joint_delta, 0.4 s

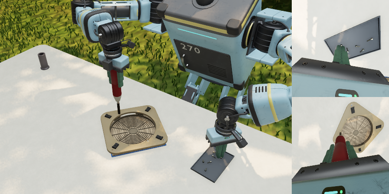R joints 126 44 -88 114 98 -94 70, 460 -183 197, -1 0 -100, 0 100 0, 36. L joints 129 53 -125 123 79 -64 -58, 407 252 15, 0 0 -100, 77 -64 0, 2. Torso joints 374. Base. Camera 1142 477 837, -63 -48 -61, -59 81 -2

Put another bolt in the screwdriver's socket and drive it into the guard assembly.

R498499500501498502502490 L500500500500500500500498
